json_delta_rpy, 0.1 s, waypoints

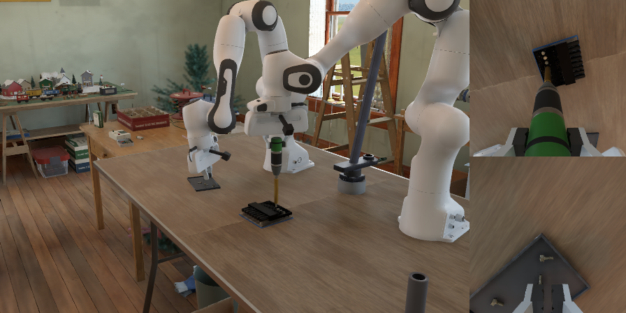R 428 -323 49, -11 18 -98, 81 59 2, 7. L 363 21 242, 0 1 -100, 96 -27 0, 35. Camera 1202 1146 635, -50 -82 -30, -85 52 -2

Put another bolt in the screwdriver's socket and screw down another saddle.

{"right": {"position": {"x": -3.7, "y": -7.2, "z": -15.7}, "rotation": {"roll": -2.0, "pitch": -0.6, "yaw": -3.5}, "grip": 0.11}, "left": {"position": {"x": 0.3, "y": 0.2, "z": 1.4}, "rotation": {"roll": 0.0, "pitch": -0.2, "yaw": 0.0}, "grip": 0.00}}
